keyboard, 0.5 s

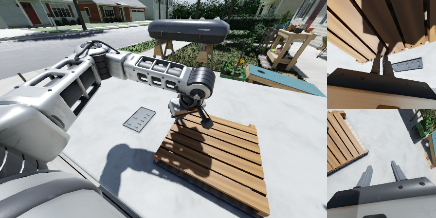R 428 88 197, 3 79 61, 66 -48 58, 52. L 64 318 327, -12 91 39, -95 0 -31, 8. Base. Head 28 40. Camera 389, 0 64 76, 100 0 0

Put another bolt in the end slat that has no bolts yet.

L> a6 r39 w8 e1 l3
